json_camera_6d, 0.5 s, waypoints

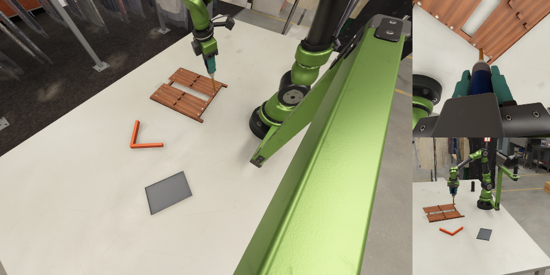R 16 -294 563, 18 31 93, -40 -84 36, 34. Camera 528, 0 -48 -88
{"arm": {"position": [0.016, -0.294, 0.563], "rotation": [-0.896, 0.442, 0.028, -0.403, -0.840, 0.364], "gripper": 0.034}}

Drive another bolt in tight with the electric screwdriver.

{"arm": {"position": [0.031, -0.310, 0.565], "rotation": [-0.918, 0.347, -0.193, -0.397, -0.801, 0.447], "gripper": 0.001}}
